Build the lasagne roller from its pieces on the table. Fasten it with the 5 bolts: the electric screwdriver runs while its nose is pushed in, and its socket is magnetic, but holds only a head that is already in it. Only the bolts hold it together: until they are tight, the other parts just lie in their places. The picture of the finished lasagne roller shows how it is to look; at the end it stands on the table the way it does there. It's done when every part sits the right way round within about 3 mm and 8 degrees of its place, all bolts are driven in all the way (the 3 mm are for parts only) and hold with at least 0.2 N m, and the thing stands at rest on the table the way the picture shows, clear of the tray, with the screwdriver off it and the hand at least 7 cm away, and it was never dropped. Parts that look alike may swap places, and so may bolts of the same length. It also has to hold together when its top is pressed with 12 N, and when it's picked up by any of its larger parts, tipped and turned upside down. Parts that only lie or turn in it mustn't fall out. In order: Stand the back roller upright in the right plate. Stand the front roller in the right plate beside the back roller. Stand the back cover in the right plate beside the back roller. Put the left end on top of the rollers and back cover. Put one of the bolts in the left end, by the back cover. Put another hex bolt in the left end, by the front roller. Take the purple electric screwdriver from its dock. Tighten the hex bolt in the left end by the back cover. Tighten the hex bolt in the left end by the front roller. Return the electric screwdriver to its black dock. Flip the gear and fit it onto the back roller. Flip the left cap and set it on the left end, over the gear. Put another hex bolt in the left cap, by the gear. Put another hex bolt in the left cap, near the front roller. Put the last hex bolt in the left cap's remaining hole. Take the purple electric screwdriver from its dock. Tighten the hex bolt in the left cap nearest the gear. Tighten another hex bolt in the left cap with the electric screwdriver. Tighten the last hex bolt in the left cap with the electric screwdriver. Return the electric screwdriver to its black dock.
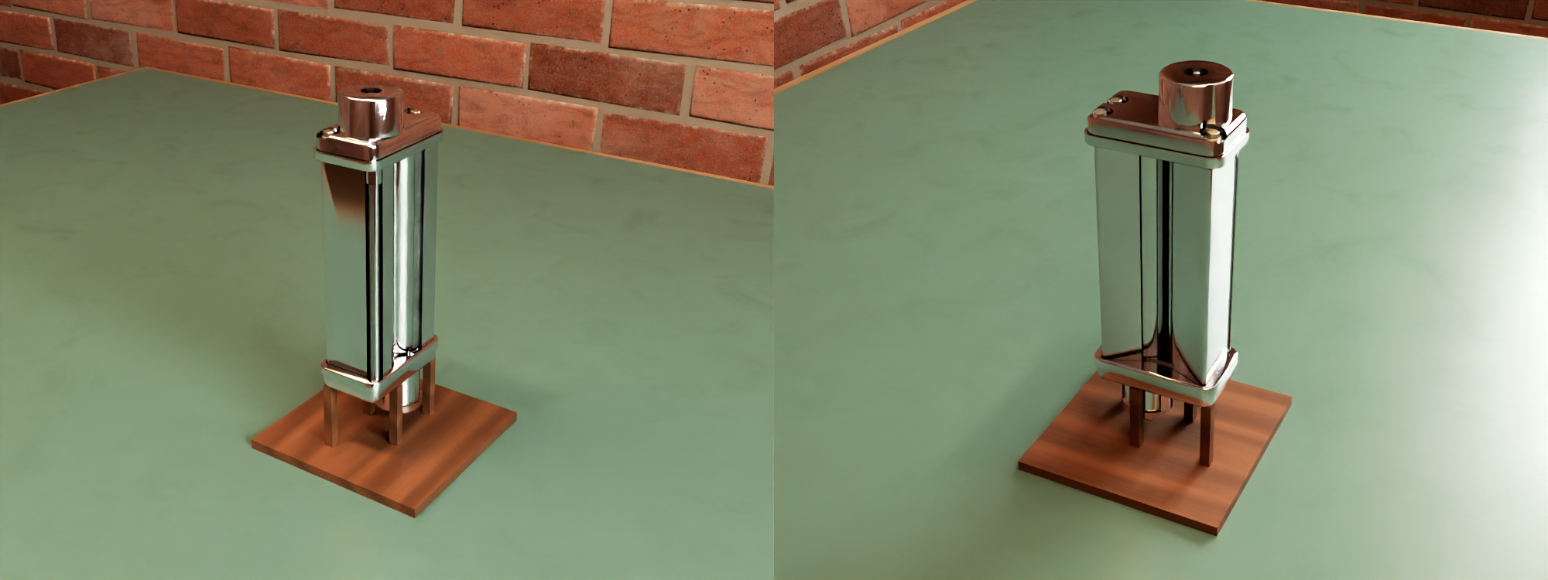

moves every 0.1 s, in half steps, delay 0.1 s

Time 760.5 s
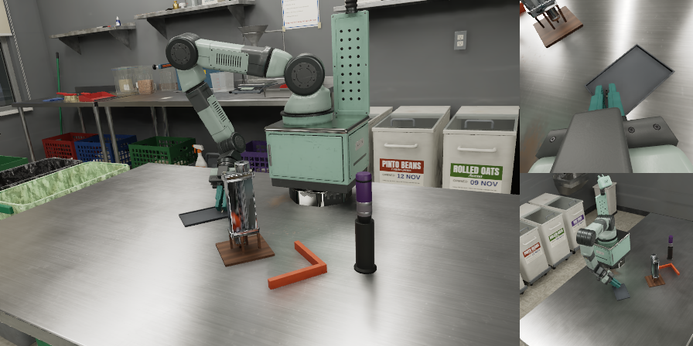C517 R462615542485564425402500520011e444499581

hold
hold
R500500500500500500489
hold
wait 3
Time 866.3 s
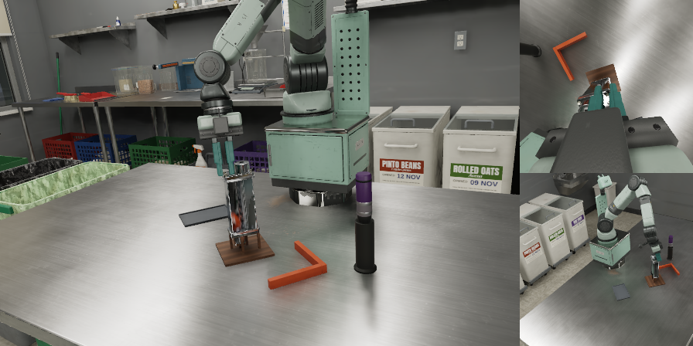C517 R476567472504597475401500484015e530454505

hold
hold
R500500500500500500503
hold
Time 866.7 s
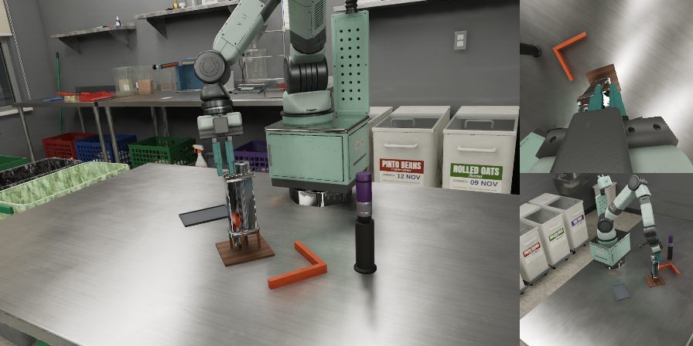C517 R476567472504597475401500484015e530454505

hold
R500492500502500501497
R501488498506500501500
R501490498514500502500
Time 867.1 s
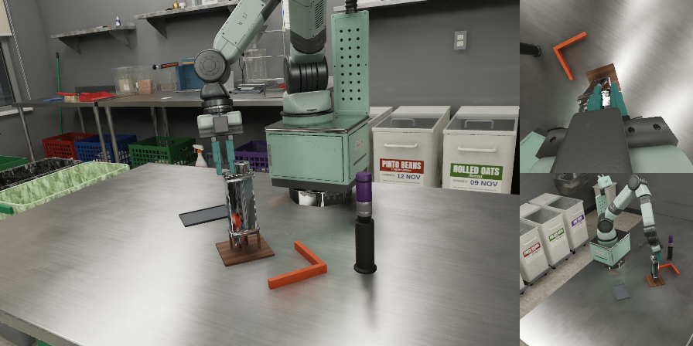C517 R476566472503597476401500484015e530454506

R501496498523500503509
R501498498526500505500
R501498498524500504512
R500500500521500503500
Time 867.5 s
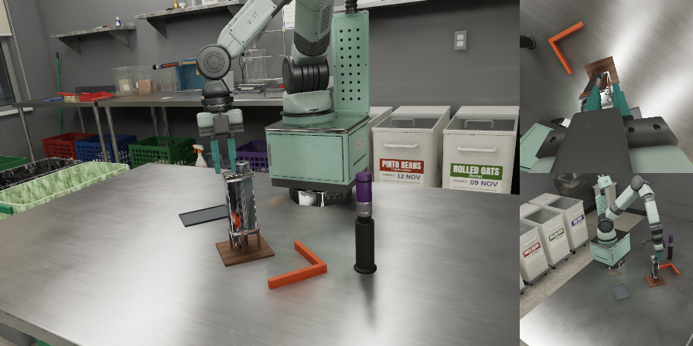C517 R476565472501600492401500484027e536458502

R500500500513500501500
R500500500506500501500
hold
R500500500
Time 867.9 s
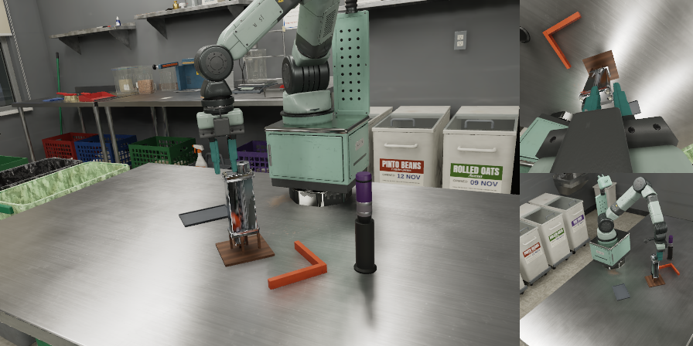C517 R476565472500600500401500484027e539462498

hold
hold
hold
hold
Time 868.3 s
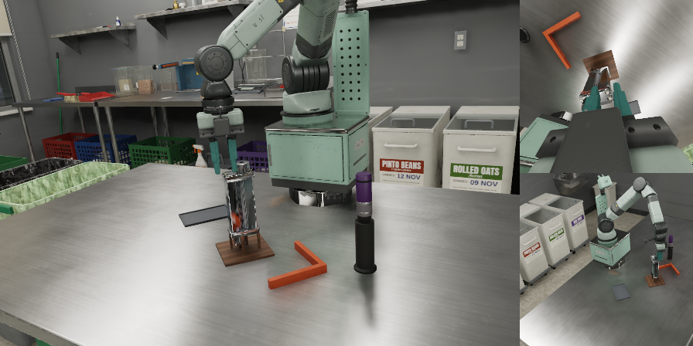C517 R476565472500600500401500484027e539462498

hold
hold
hold
hold
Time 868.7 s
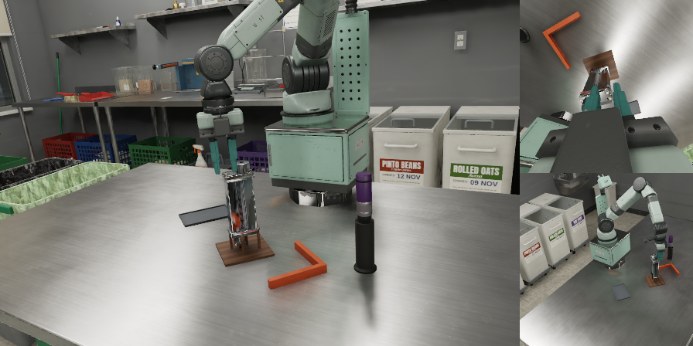C517 R476565472500600500401500484027e539462498

hold
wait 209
R500492500
R500480500
R503466499
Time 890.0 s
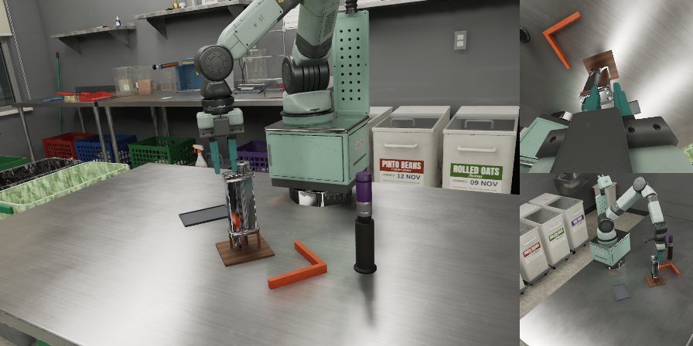C517 R476564472500600500401500484027e539462498

R506460496500500500506
R519464491
R538478488500500500513
R558488482
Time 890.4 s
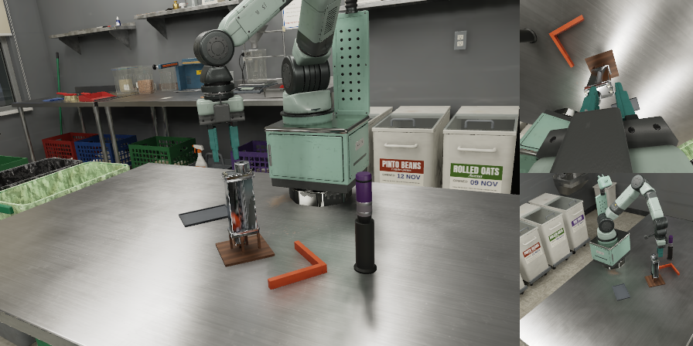C517 R478557471500600500401500484033e542459502

R577492475500502500504
R591492468
R593492467
R600494468
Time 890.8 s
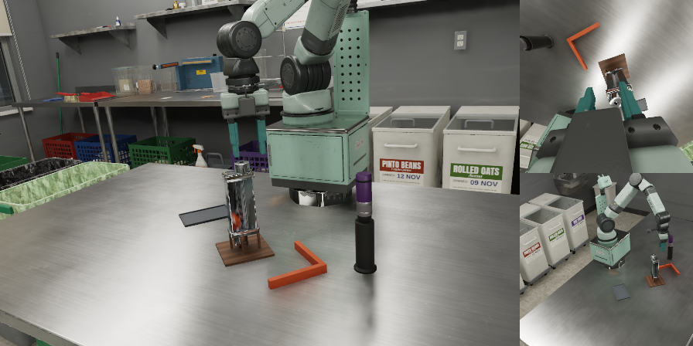C517 R492555466500600500401500485046e553457506

R600496468501502498500
R600498468
R602498467500502500500
R602500467500502500500
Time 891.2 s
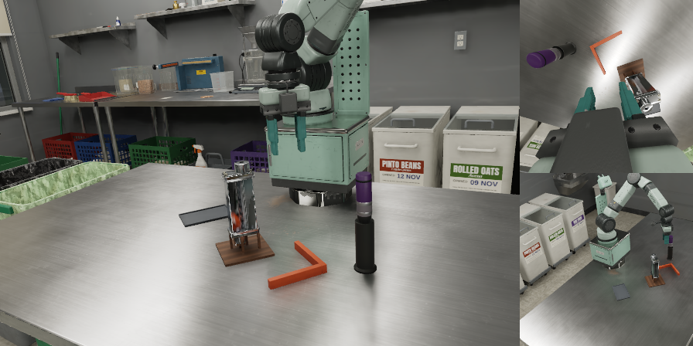C517 R513554459500600500401500486046e565458510

R596500466
R590502470500502500500
R585502472e532512512
R567508477
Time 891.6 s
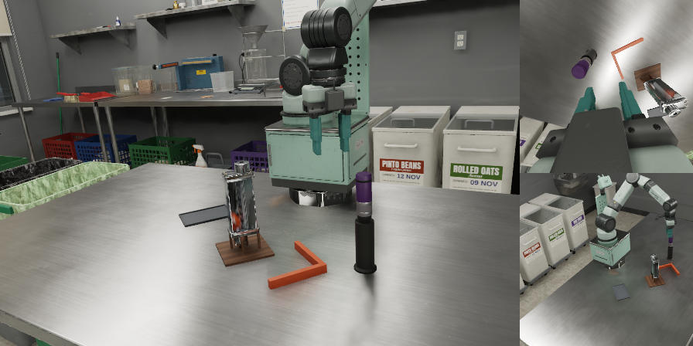C517 R534554452499600500401500487046e576462514

R554516482
R538530488
R520540494
R508542497
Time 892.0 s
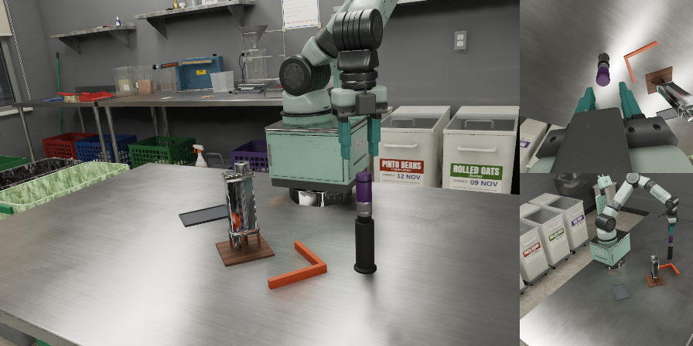C517 R545557449499600500401499488046e581465514

R501528498
R500518500
hold
hold
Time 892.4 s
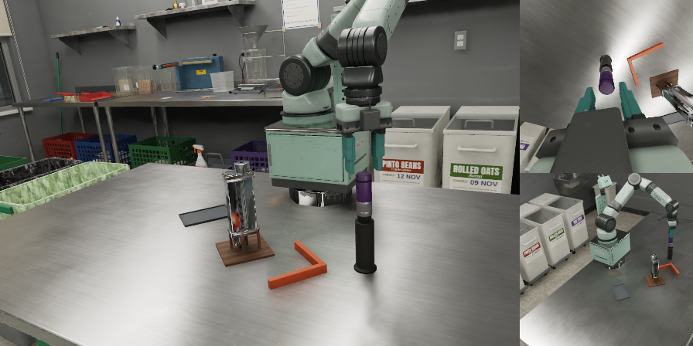C517 R546563448500600500401500487046e582468512

hold
R500500500500502500500
hold
hold
hold
